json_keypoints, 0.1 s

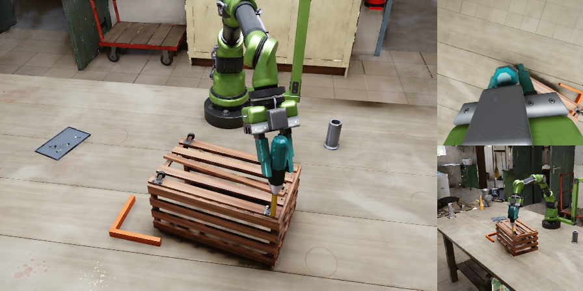R 588 179 282, 46 23 -86, 44 -90 0, 34. Camera 1207 175 805, -78 -14 -61, -17 99 -1
{"arm": {"points": [532.8, 151.9, 385.1, 575.8, 203.2, 282.0, 599.7, 155.0, 282.0]}}

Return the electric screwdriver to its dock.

{"arm": {"points": [533.5, 152.5, 378.5, 578.3, 199.0, 275.0, 597.6, 159.6, 274.9]}}
